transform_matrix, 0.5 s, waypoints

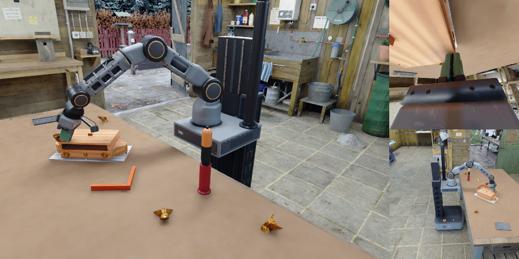R 640 -218 106, 29 -28 -92, 69 72 0, 4. Base. Camera 922 815 549, -64 -66 -39, -73 69 3
matrix: -0.665 0.690 0.286 0.640 0.631 0.724 -0.277 -0.218 -0.398 -0.004 -0.917 0.106; gripper: 0.004
base: 0.000 0.000 0.000

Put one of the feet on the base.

matrix: -0.666 0.689 0.286 0.640 0.631 0.725 -0.277 -0.218 -0.398 -0.004 -0.917 0.104; gripper: 0.019
base: 0.000 0.000 -0.001
